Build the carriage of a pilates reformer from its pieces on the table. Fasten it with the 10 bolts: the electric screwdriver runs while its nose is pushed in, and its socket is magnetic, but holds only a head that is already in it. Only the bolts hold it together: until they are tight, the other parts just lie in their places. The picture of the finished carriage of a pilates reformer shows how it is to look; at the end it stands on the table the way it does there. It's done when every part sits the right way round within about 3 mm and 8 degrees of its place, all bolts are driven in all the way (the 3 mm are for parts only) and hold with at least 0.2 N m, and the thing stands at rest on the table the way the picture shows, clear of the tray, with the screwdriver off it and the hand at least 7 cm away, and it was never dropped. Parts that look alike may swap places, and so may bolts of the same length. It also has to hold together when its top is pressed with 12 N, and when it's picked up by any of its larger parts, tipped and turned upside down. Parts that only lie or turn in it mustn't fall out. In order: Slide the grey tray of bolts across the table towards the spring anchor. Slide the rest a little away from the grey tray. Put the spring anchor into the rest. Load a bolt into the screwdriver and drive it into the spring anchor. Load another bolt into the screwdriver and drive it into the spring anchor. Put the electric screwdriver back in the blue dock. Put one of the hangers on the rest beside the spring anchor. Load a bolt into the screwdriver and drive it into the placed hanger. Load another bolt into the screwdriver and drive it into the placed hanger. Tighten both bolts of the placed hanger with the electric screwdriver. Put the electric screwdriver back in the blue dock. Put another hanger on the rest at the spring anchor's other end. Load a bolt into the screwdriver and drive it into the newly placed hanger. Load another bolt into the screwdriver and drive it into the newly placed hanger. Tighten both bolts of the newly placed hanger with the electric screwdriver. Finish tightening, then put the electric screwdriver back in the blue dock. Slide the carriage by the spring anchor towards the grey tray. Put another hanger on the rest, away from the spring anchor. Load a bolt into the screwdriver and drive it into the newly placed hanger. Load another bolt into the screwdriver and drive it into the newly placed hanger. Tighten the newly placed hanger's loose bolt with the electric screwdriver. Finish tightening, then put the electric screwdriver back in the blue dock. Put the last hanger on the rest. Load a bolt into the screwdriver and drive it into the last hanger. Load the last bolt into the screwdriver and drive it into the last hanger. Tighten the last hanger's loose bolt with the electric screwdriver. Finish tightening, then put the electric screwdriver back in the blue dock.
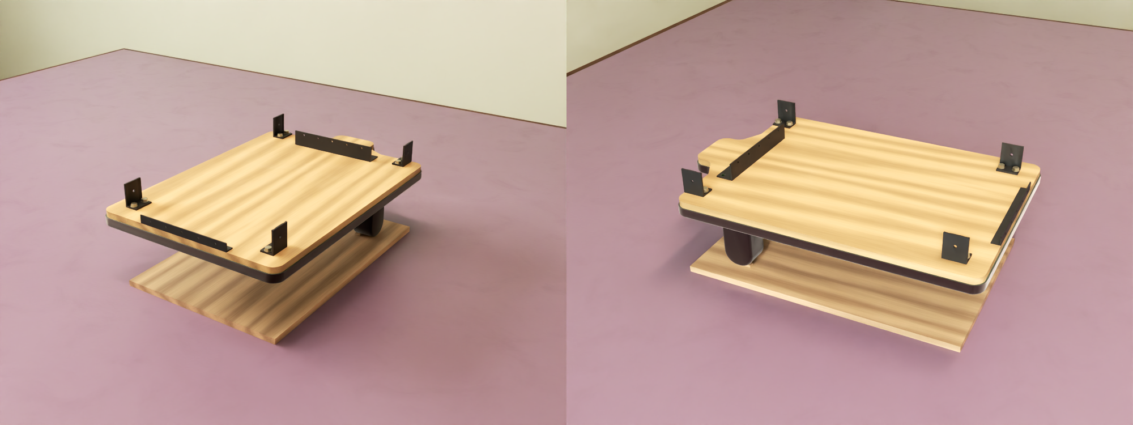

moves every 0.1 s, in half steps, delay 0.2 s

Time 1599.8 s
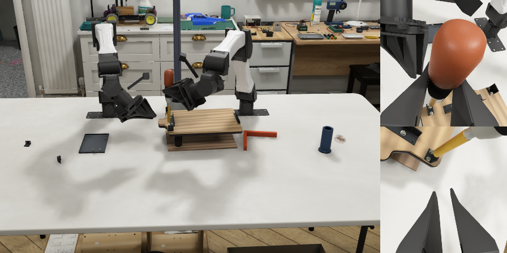C526 R464666617572569488549438439017 L474641626411539525528503596029

R482488462589534466500 L491510489
R484490465575528470500 L490502492511504510500
R488490472560522476500 L492490495
R493490481544516481500 L493482497
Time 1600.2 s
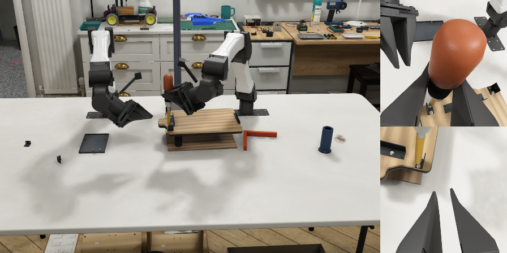C526 R461664611581558501527464411017 L474646625412539527528497596029

hold
hold
hold
hold
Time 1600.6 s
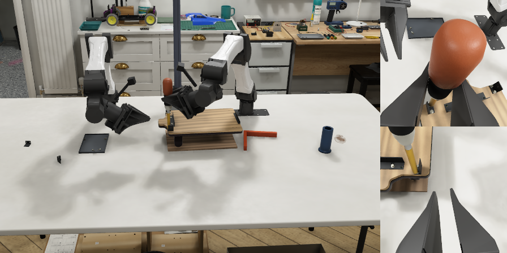C526 R460664609585552506519479404017 L474648624412539528528496596029

hold
hold
hold
hold
